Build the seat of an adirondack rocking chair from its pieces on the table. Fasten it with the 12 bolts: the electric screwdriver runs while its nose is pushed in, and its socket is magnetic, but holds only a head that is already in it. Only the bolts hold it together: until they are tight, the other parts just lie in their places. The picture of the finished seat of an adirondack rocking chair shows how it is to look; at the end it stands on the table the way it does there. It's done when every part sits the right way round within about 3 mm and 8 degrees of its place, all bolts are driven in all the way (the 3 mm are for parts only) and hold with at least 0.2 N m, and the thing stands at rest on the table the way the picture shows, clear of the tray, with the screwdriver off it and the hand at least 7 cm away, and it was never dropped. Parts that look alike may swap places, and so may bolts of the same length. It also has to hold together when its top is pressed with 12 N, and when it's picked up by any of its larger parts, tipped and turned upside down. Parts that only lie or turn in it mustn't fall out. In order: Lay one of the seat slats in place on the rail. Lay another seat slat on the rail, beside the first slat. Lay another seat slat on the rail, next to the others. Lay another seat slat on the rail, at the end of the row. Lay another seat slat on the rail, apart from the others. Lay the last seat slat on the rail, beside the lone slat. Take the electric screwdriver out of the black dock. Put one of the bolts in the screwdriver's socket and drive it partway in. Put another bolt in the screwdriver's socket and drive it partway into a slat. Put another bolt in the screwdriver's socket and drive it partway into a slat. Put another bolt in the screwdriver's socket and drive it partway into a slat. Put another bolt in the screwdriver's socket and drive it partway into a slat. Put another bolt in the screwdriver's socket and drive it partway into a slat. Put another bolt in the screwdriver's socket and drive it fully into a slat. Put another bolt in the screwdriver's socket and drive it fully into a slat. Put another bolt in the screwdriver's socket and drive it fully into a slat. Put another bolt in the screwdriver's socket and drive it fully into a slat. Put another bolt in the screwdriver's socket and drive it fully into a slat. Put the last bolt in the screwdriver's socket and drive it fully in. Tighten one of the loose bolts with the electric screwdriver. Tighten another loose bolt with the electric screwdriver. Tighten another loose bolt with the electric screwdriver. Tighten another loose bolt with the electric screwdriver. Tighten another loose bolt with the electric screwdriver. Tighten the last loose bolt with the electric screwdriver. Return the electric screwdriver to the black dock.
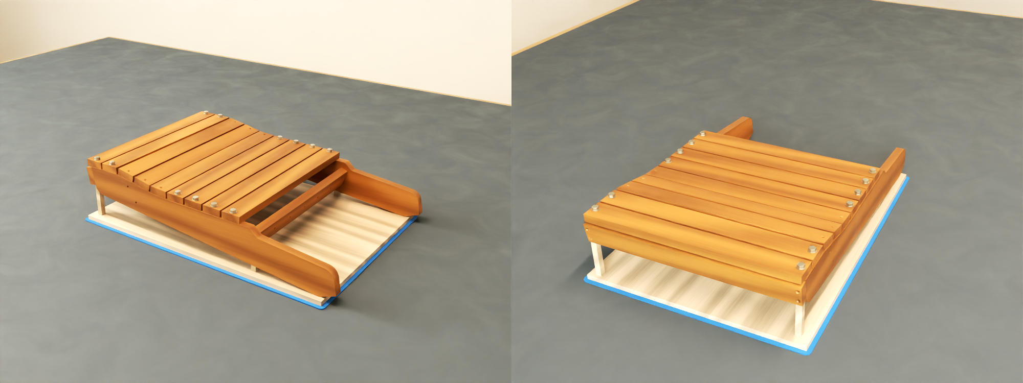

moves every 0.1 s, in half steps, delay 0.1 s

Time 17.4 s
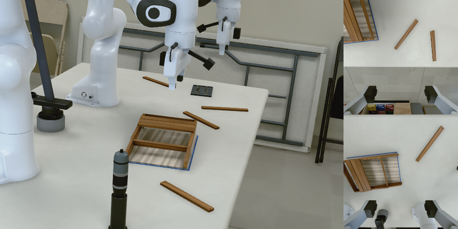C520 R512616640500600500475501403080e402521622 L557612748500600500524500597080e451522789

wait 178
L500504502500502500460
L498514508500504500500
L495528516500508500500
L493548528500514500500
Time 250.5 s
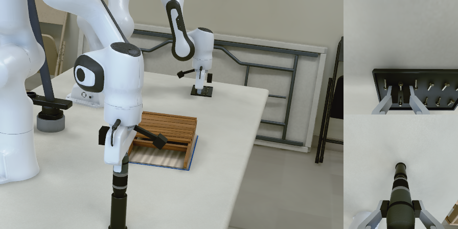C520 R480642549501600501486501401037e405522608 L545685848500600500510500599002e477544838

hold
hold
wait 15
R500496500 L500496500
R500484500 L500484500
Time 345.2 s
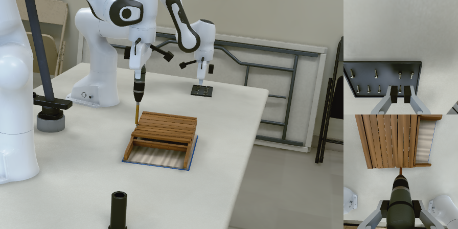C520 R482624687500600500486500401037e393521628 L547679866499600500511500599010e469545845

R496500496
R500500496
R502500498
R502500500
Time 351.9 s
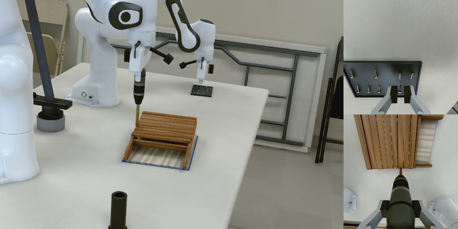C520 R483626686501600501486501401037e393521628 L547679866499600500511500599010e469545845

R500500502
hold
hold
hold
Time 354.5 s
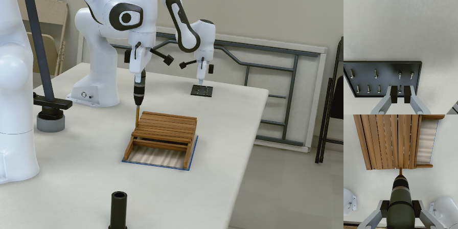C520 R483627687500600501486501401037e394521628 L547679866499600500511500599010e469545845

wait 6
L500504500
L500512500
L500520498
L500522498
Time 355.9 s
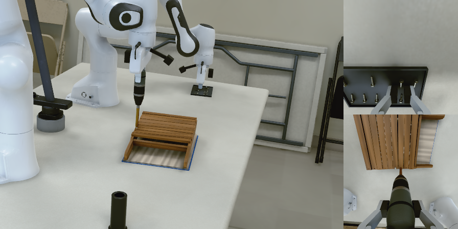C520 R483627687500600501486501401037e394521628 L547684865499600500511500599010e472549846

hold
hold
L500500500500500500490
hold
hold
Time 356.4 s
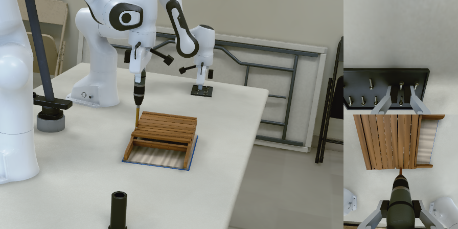C520 R483627687500600501486501401037e394521628 L547685865499600500511500599010e472549847

hold
hold
hold
hold
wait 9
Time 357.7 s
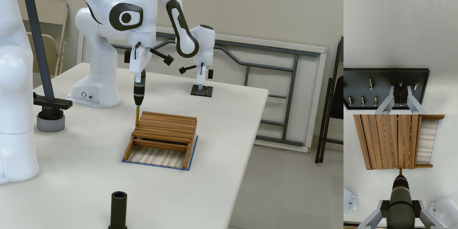C520 R483627687500600501486501401037e394521628 L547685865499600500511500599001e472549847

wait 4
L500490500
L500478498498498500500e484488497
L497466478494494502500
L491464450486488507500
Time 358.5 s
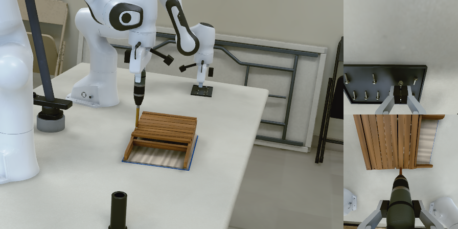C520 R483627687500600501486501401037e394521628 L546682865499600499509501600001e471548846

L488468425479480513500
R498504498 L485478407473474517500
L486482395469472522500e492490492
L486480391469472524500
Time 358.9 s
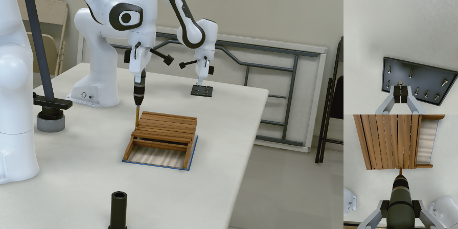C520 R483627687500600501486501401037e394521628 L544676847491598482492517598001e467543842

R500504500 L488480390471474526500
L490478392471474526500e502502500
L490478392471474528500
L490482390471476530500
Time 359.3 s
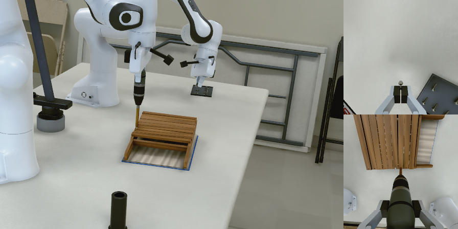C520 R483627687500600501486501401037e394521628 L541671824480589459468533589001e467541841

R500494500 L494480390474478531500e517516511
R502480502 L494478392474476533500
R513462513 L496476394474478533500
R528444529 L496476392474480533500
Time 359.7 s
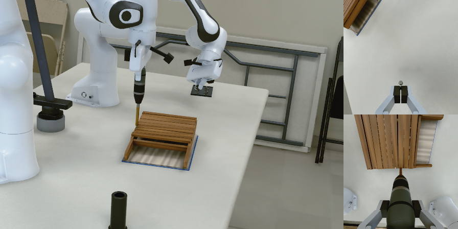C520 R483625687500600501486501401037e393521628 L540667801470574439444538574001e470544842

R547442548 L496478392476482535500e527532517
R561452563 L494478394476482537500
R568468575 L488480392476484537500
R568480579 L484480393478486537500
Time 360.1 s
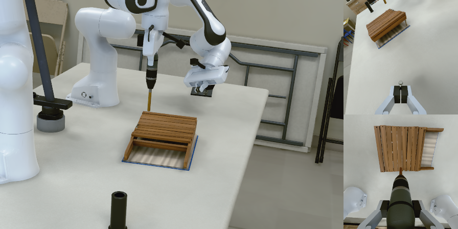C520 R494614698500600500486500401037e401522630 L538662778463553424425532559001e476549844

R570484578 L478482393478488539500e533542514
R572478578 L475482395478490539500
R570474576 L471482399480490537500
R568472575 L473482405482492535500
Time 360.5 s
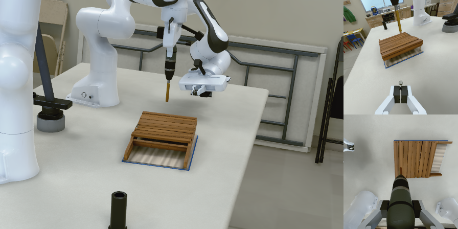C520 R509610715500600500486500401037e421527635 L533658755457529414414517548001e483557846

R566472573 L478486421484494531500e530544506
R562472571e562550545 L481488437487498525500
R551476559 L488492455491498516500
R540482546 L492494468495498510500
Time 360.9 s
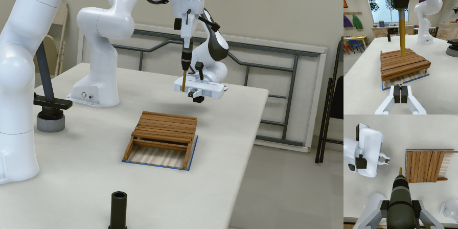C520 R523604730500600500486500401037e438537643 L529655739456511411410503544001e490565847

R527494527 L497496482496498508500
R513506513 L497498490
R504510504 L500500494498500502500
R502506502
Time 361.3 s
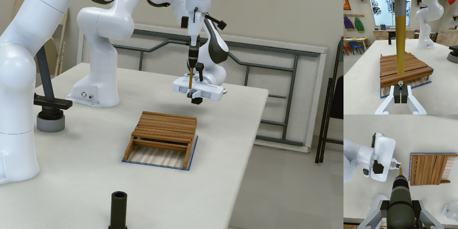C520 R528604735500600500487501401037e444543649 L528654735457507410410500543001e492568846

R500502500
hold
hold
hold
hold
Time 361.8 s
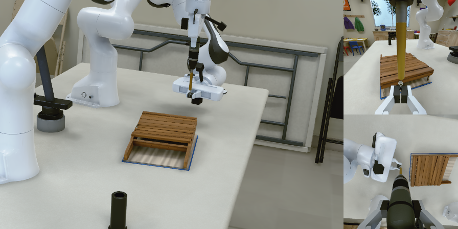C520 R528605735501600501487501401037e444543649 L528654735456506410410500544001e493568846

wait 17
L500500500500500500509
L498496498
L498494498
L498492498
L500492498500500500509
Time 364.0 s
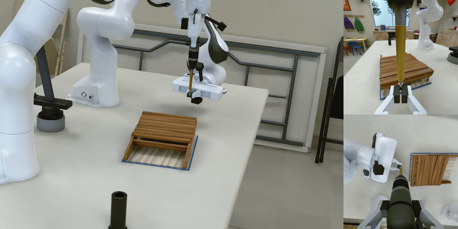C520 R528605735500600501487501401037e444543649 L528653735456506410410499544002e492568846

L500490500
L500490500
L500490500
L500488500
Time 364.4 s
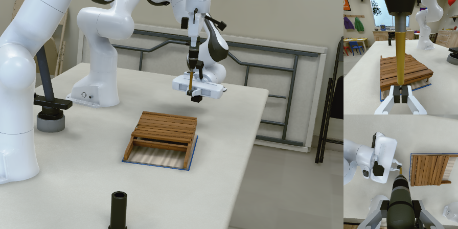C520 R528605735500600501487501401037e444543649 L528651735456507410410499544002e491566846

L500486500500500500509
L500488500
L500490498
L500494498
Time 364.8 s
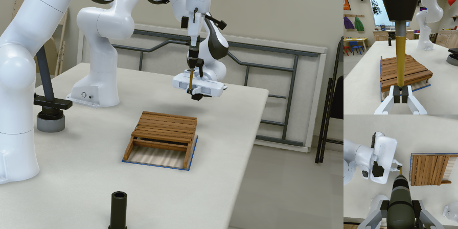C520 R528604735501600501487501401036e444543649 L528650735457507410410499544003e490565846

L500502500
L500506500
hold
hold
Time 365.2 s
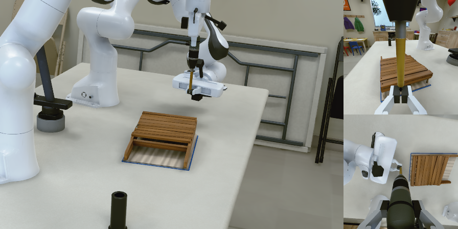C520 R528605735501600501487501401036e444543649 L528650735456507410410499544002e491565846

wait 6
L500500500500500500514
L500500500500500500512
hold
hold
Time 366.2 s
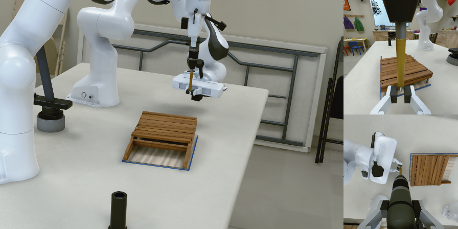C520 R528605735500600501487501401037e444543649 L528650735456507410410499544016e491565846

hold
hold
hold
hold
hold
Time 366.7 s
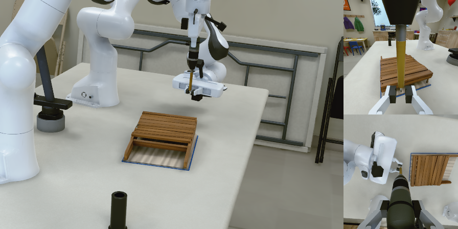C520 R528605735500600501487501401036e444543649 L528650735456507410410499544014e491565846

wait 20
R498496494 L502498506
R493496484 L507498518
R482496471 L514502535501500490496e484492509
R468500458 L521508557507502474500
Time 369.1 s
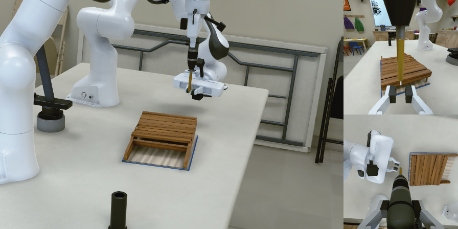C520 R527605733500600501487501401036e443542648 L529650737456507410410500544014e490565846

R453506442 L522512571513508451500
R440512429 L518518571522516427500e453436486
R434514423 L512522569528524414500
R432514423 L510522570530532414500
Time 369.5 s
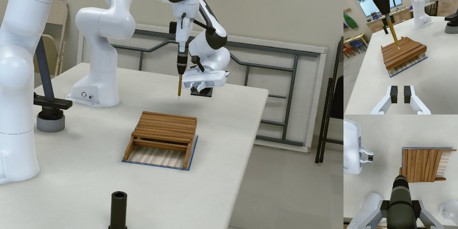C520 R516608720501600501487501401036e432532640 L533653752459536416421532552010e482556846

R434514421 L512522569532540418500
R436514419 L512522569534548420500
R434516421 L512522571534556426500
R434516423 L512524575535562432500e469456452
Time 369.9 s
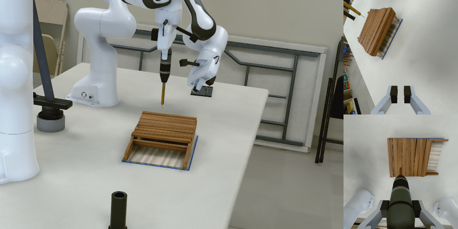C520 R501612703501600502487502401036e413524633 L535658768470575441470552580010e472541837

R434516427 L514522579531568438500
R436514429 L516520581527576447500
R445514439 L516520585524582455500
R458512454 L515520587520586461500
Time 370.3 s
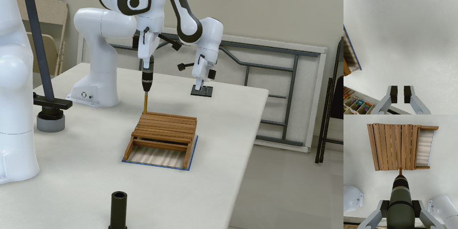C520 R487616687501600502486502401036e394521627 L539663785485594471538533587010e467534829

R474510469 L515522589516588467500
R487510485 L517524589515590473500
R496510496 L517524589513592479500
R498508500 L515522587511594483500e496524544
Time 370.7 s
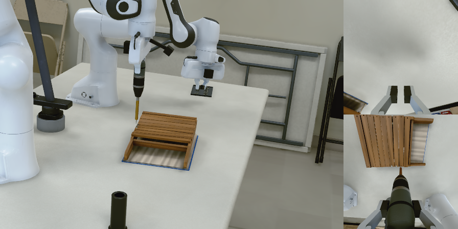C520 R482619681501600501486501401036e386522625 L543667804494599489589510544010e466534831

R500506500 L515522589509594487500
L515522587508594492500
L515520587506594494500
L513520589504594496500e479542559
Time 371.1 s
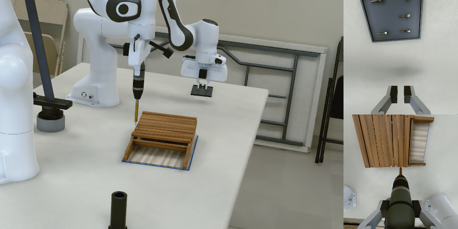C520 R482620681501600501486501401036e387522625 L546672824499600498596501473010e465541841

L513520589502592498500
L515522587500592498500
L514520577500584498500
L511518563502568498500
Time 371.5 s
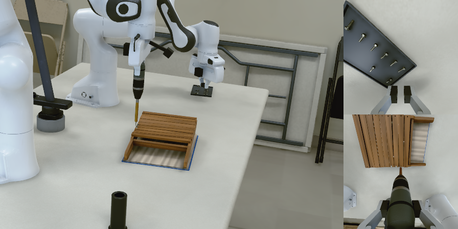C520 R482620681501600501486501401036e387522625 L549677843500600499555499416010e460551854

L510510546502550498500e491528522
L508508530502534500500
L505506518502520500500
L505502510500510500500
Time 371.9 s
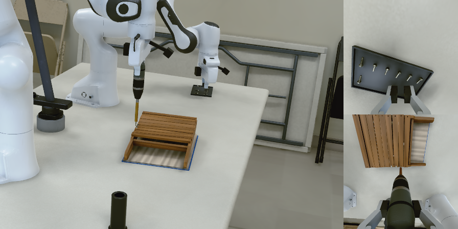C520 R482620681501600501486501401036e387522625 L551679852500600500522500402010e458557859

L500502508500506500500
L500500502
hold
hold
hold
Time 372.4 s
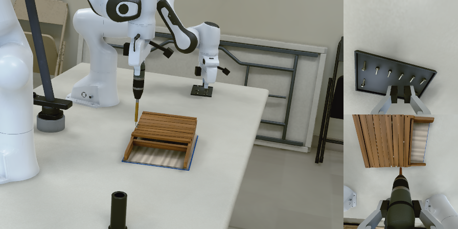C520 R482620681501600501486501401036e387522625 L551679853500600500518500402010e458558860

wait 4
R500502500
R500510498
R500514498
R500512498
